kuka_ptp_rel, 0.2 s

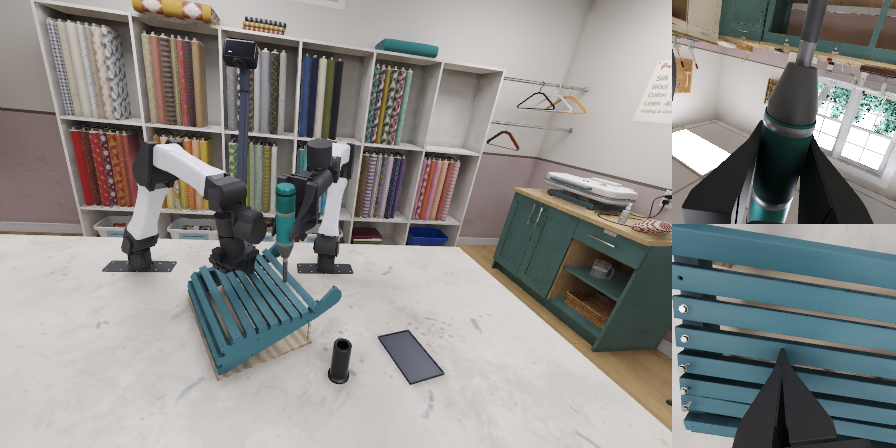R joints 53 28 75 76 81 97, 250 64 106, -12 11 -99, 70 71 -1, 0. L joints 19 -22 116 9 80 -1, 423 143 297, 85 -48 -21, 49 87 -3, 37. Camera 990 135 556, -91 18 -37, 15 98 11

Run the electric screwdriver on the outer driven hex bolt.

R: PTP_REL {A1 0.00, A2 -0.03, A3 0.03, A4 -0.03, A5 0.05, A6 0.01}
L: GRIP(27.2)
